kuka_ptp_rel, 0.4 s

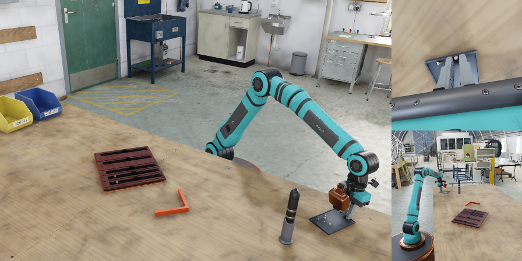R joints -65 26 84 -3 68 94, 429 753 20, 5 -2 -100, 46 89 1, 11. Base. Camera 1671 807 858, -77 -47 -43, -54 84 5

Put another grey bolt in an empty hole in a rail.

PTP_REL {A1 -3.94, A2 1.12, A3 -0.40, A4 -15.23, A5 3.28, A6 9.28}
GRIP(15.2)
